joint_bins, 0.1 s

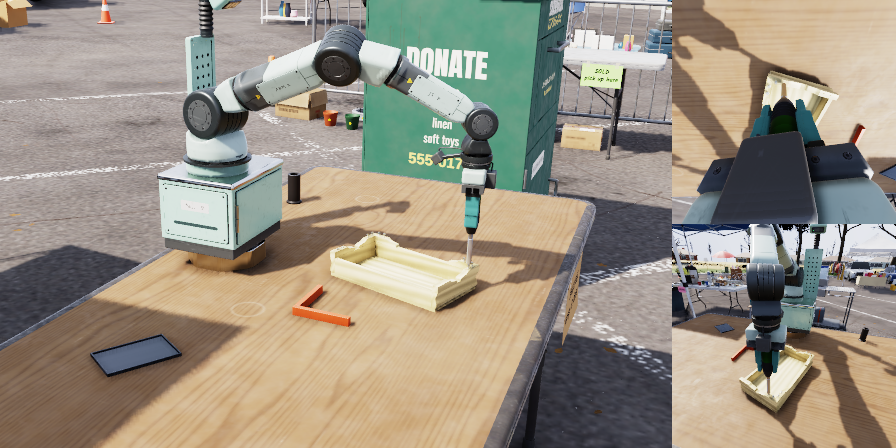R joints 9 60 31 68 -31 60 16, 611 45 183, 0 0 -100, 16 -99 0, 33. Camera 987 -1631 770, -37 87 -34, 92 39 2

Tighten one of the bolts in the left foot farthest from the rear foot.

128 128 128 128 128 128 128 0
